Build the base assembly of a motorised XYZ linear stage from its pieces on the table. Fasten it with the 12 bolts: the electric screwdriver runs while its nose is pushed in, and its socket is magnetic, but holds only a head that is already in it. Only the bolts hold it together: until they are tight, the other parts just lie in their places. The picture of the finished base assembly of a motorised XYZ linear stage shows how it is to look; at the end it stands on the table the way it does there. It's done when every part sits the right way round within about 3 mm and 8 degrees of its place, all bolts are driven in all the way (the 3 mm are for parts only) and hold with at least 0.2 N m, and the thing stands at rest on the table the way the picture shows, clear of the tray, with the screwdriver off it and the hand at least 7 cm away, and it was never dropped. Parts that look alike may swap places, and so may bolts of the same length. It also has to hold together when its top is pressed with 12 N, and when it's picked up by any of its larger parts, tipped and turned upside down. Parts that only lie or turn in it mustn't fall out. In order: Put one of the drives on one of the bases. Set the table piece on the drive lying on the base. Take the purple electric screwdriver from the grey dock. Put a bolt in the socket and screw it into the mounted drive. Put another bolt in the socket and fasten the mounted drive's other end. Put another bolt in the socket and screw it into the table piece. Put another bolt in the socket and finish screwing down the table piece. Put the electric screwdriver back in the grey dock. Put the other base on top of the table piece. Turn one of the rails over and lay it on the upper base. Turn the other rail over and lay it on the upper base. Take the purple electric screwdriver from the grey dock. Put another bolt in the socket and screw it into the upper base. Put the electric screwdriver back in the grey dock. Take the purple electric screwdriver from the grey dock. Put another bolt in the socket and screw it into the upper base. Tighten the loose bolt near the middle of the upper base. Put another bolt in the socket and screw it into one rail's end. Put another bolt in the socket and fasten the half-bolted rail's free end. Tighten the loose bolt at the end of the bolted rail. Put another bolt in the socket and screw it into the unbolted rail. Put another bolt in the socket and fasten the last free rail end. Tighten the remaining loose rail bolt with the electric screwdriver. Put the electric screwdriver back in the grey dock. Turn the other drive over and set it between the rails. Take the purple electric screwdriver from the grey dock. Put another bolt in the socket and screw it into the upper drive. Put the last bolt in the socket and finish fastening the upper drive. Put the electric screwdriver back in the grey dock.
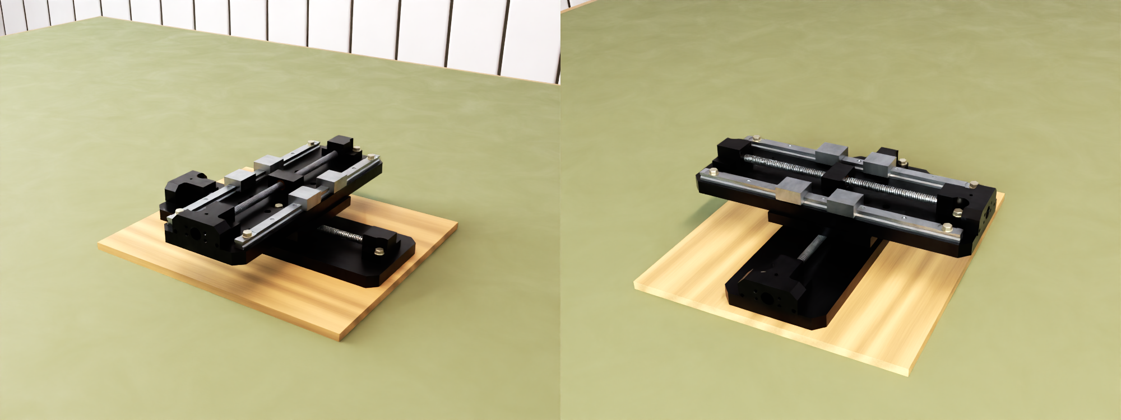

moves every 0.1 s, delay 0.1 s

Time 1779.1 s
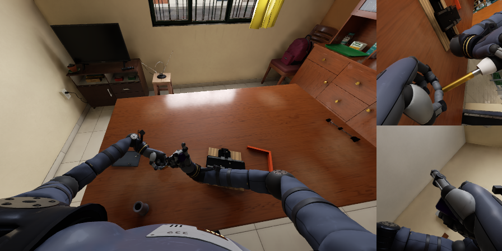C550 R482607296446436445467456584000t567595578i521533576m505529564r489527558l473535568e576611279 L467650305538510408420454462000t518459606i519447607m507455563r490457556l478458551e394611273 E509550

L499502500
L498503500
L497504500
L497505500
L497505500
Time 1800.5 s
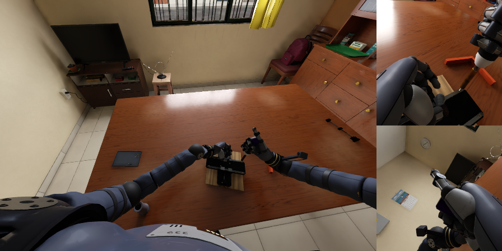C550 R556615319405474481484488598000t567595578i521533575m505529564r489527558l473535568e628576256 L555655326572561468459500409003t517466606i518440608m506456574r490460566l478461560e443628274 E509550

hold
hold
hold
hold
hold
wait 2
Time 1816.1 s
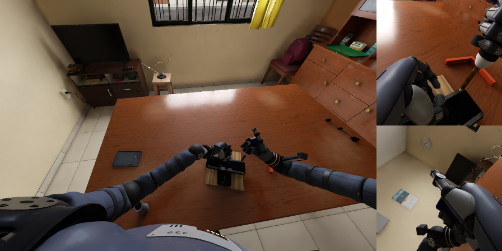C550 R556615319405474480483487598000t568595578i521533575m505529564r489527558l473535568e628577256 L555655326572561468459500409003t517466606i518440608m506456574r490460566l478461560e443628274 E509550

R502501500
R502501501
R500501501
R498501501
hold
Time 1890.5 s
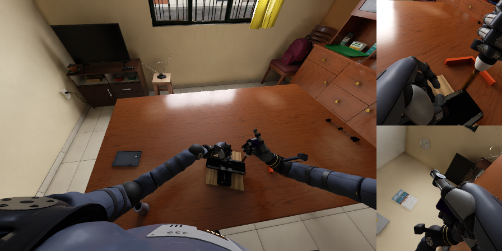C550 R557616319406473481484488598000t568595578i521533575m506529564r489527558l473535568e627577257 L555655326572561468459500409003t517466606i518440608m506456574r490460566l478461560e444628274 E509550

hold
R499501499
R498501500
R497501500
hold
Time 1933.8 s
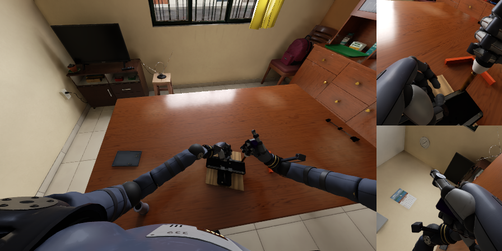C550 R556618319405475481483488598000t568595578i521533576m506529564r489526558l473535569e627578257 L555655326572561468459500409003t517466606i518440608m506456574r490460566l478461560e443628274 E509550

hold
R501504500
R500504500
hold
hold
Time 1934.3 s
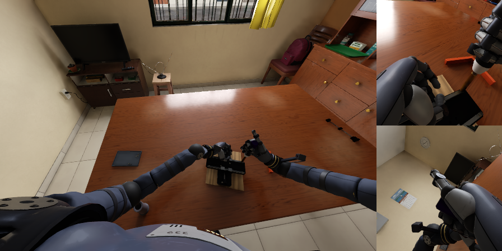C550 R556618319405475481483488598000t568595578i521533576m506529564r489526558l473535569e627579257 L555655326572561468459500409003t517466606i518440608m506456574r490460566l478461560e443628274 E509550

hold
hold
R501502500
R501500501
R501499501
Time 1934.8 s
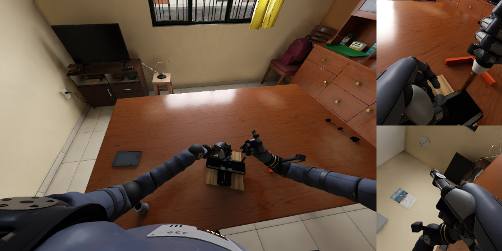C550 R556618319405475481483488598000t568595578i521533576m506529564r489526558l473535569e627578257 L555655326572561468459500409003t517466606i518440608m506456574r490460566l478461560e443628274 E509550

R501499500
R501499500
hold
hold
hold
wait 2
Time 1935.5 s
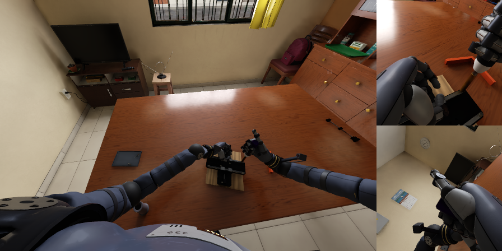C550 R557617319405474481483488598000t568595578i521533576m506529564r489526558l473535569e627578256 L555655326572561468459500409003t517466606i518440608m506456574r490460566l478461560e443628274 E509550

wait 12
R500500501
R500498503498500500500
R499498503498500499500
R498498500501500499500e501496502
R498497496503500499500
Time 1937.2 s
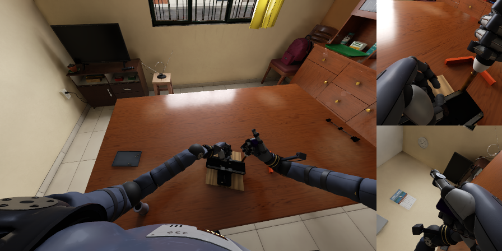C550 R556617320405474481483490598000t568595578i521533576m506529564r489526558l473535569e627578256 L555655326572561468459500409003t517466606i518440608m506456574r490460566l478461560e443628274 E509550

R499496495503500499500
R501496496503500501500
R503498498501500502500
R503498501
R501497502499500500500
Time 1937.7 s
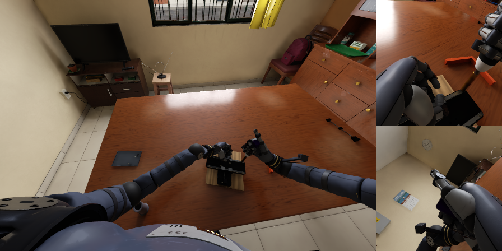C550 R557616318406473481484486598000t568595578i521533576m506529564r489526558l473535569e627577256 L555654326572561468459500409003t517466606i518440608m506456574r490460566l478461560e443628274 E509550

R500498502498500499500
hold
R499499500
hold
hold
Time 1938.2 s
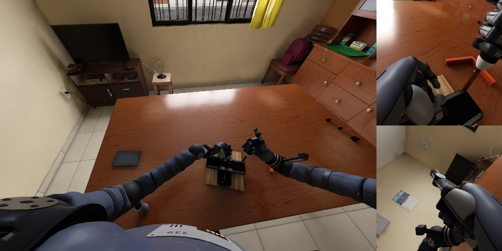C550 R557615319406472481484489598000t568595578i521533576m506529564r489526558l473535569e627576256 L555655326572561468459500409003t517466606i518440608m506456574r490460566l478461560e443628274 E509550

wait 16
R499498499
R499496499501500499500
R499492499
R499489499
R500485499
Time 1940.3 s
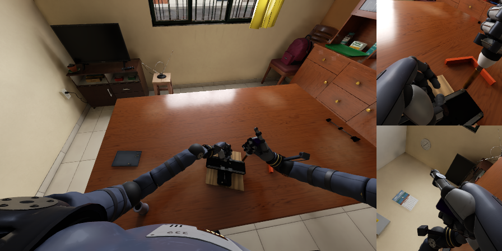C550 R557613319406473481484488598000t568595578i521533576m506529564r489526558l473535569e628576255 L555655326572561468459500409003t517466606i518440608m506456574r490460566l478461560e443628274 E509550

R500481500
R500482501
R499486500
R499492500
hold
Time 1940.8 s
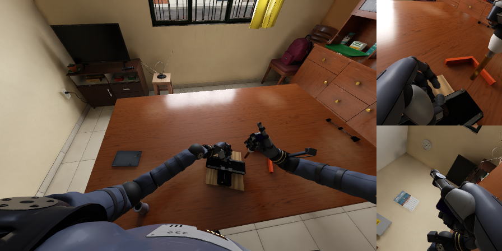C550 R557605319406473481484488598000t568595578i521533576m506529564r489526558l473535569e630571252 L555655326572561468459500409003t517466606i518440608m506456574r490460566l478461560e443628274 E509550

R500499500
hold
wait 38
L491499500501498501500
L472499502502495504500
L455499502502494506500
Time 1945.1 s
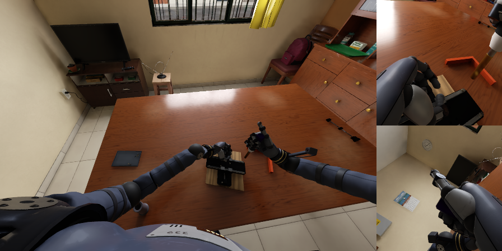C550 R557605319406473481484488598000t568595578i521533576m506529564r489526558l473535569e631571252 L553654326572562469460500408003t517466606i518440608m506456574r490460566l478461560e442628273 E509550

L449498500502493507500
L449497499503493507500
L450497499503493507500
L450498500502493507500
L450499501502493507500
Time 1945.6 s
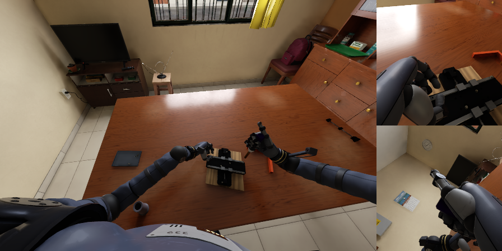C550 R557605319406473481484488598000t568595578i521533576m506529564r489526558l473535569e631571252 L528654327567572481472501404003t517466606i518440608m506456574r490460566l478461560e426630262 E509550

L450498502502493507500
L451498503502493507500
L451499503501493507500
L451499502501493507500e469486488
L450499502501493507500
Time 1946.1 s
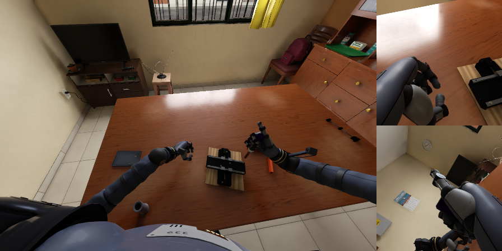C550 R557605319406473481484488598000t568595578i521533576m506529564r489526558l473535569e631571252 L503653328560580491484501401003t517466606i518440608m506456574r490460566l478461560e409626253 E509550

L451500502501493508500
L452500502501493508500
L452500502501493507500
L452501502500493507500
L452502502500492508500
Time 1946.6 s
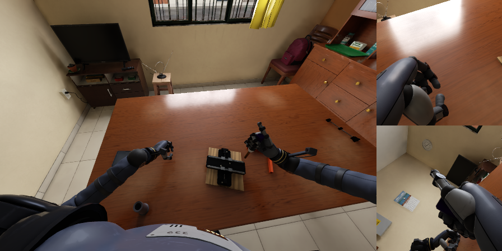C550 R557605319406473481484488598000t568595578i521533576m506529564r489526558l473535569e631571252 L474653329548588501499502400003t517466606i518440608m506456574r490460566l478461560e394617246 E509550

L452503502500492508500
L451506503500493508500
L451508504500493507500e480479491
L452510503500493507500
L453512502499493507500
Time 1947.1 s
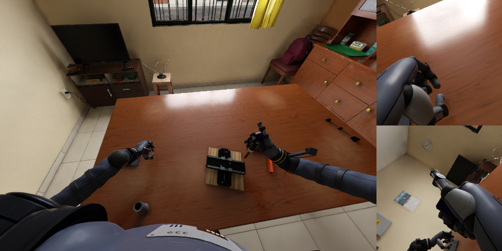C550 R557605319406473481484488598000t568595578i521533576m506529564r489526558l473535569e631571252 L447656331535593507512502401003t517466606i518440608m506456574r490460566l478461560e383607240 E509550

L453514501499493507500
L455514502499493507500
L460514502499494507500
L468511501499495505500
L478507501500497504500
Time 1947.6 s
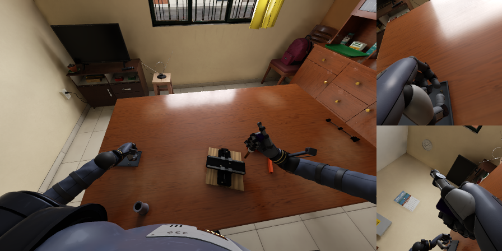C550 R557605319406473481484488598000t568595578i521533576m506529564r489526558l473535569e631571252 L425663332524597508523503403003t517466606i518440608m506456574r490460566l478461560e378601235 E509550

L488503500500498502500
L496501500
hold
hold
hold
hold
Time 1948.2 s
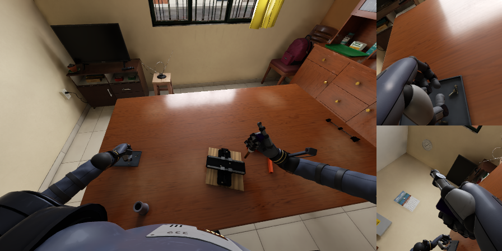C550 R557605319406473481484488598000t568595578i521533576m506529564r489526558l473535569e631571252 L416665332519598509527503404003t517466606i518440608m506456574r490460566l478461560e378600234 E509550

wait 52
L502503500499496500500
L506508500498489500500
L508511501498485500500
L508513501498485500500e526527499
L506512501499489500500
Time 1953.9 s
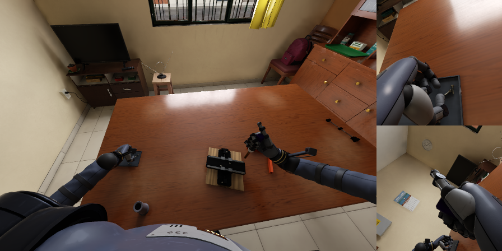C550 R557605319406473481484488598000t568595578i521533576m506529564r489526558l473535569e631571252 L418668332519598509537501407003t517466606i518440608m506456574r490460566l478461560e385608233 E509550

L503511500
L500507500
L499503500500500501500
hold
hold
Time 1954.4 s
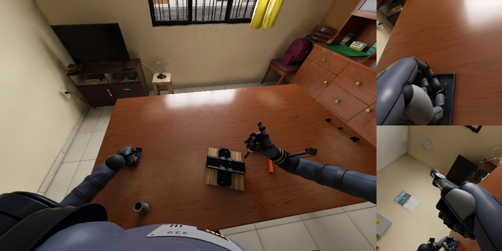C550 R557605319406473481484488598000t568595578i521533576m506529564r489526558l473535569e631571252 L420673333517598510548500412003t517466606i518440608m506456574r490460566l478461560e390613233 E509550

hold
hold
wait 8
L500501499
L501503500
L501503500
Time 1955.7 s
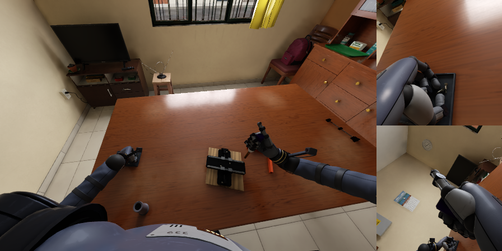C550 R557605319406473481484488598000t568595578i521533576m506529564r489526558l473535569e631571252 L420673333517598510548501412003t517466606i518440608m506456574r490460566l478461560e390613233 E509550

L500504500t500498500i500502500
Li500502499
L500503499t501496499i501504498m500500497r500500498l501499498
Lt501495498i501505498r500500497
Lm500500497l501499497
